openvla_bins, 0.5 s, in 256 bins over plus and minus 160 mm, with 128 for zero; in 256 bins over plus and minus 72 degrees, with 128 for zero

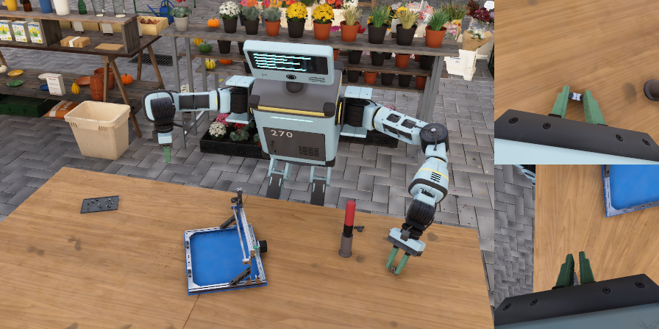R -296 -26 1809, 2 84 54, 16 53 -83, 11. L 496 348 1634, -37 91 19, -65 -39 65, 27. Base. Camera 1190, -2 -85 -53

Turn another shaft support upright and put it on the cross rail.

128 128 128 128 128 128 26 127 124 125 128 128 128 1 128 128 128
